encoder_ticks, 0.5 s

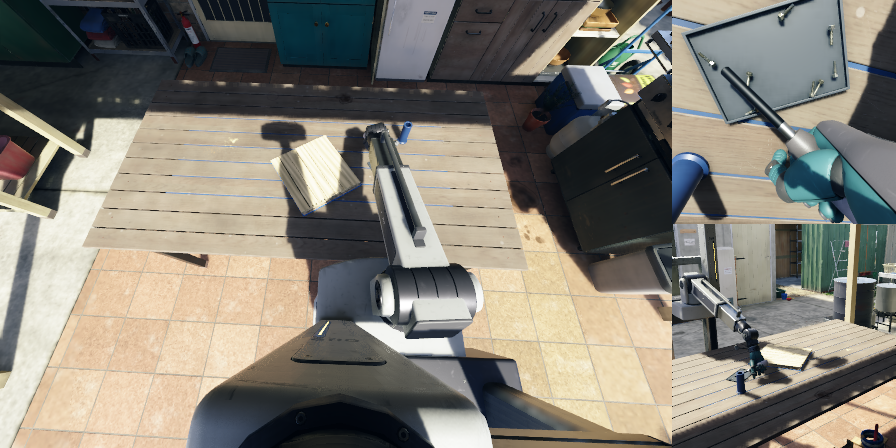R joints -4 70 154 -13 -39 -135, 782 -13 39, 85 -39 -36, -22 34 -91, 0, tips 35 65 102, 18 32 74, 5 29 74, -8 26 68, -19 27 69. Torso joints 690. Base. Camera 10 173 884, 36 1 -93, 3 -100 0
2004,2846,154,1897,1610,510,0,35,65,102,18,32,74,5,29,74,-8,26,68,-19,27,69,690,0,0,2048

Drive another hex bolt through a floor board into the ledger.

2013,2843,154,1923,1611,471,0,33,67,101,20,32,74,5,29,74,-9,28,53,-17,28,48,690,0,0,2048
